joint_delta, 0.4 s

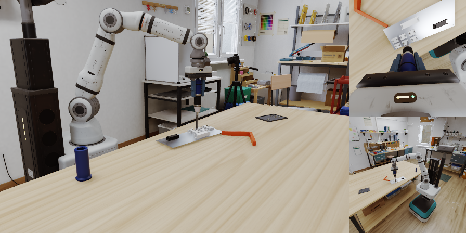R joints 52 17 92 0 71 65, 376 -407 940, 0 0 -100, -89 46 0, 33. Torso joints 306. Base. Camera -601 -1089 1147, 74 62 -25, 64 -77 0

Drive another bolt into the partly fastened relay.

R501498507500494499467
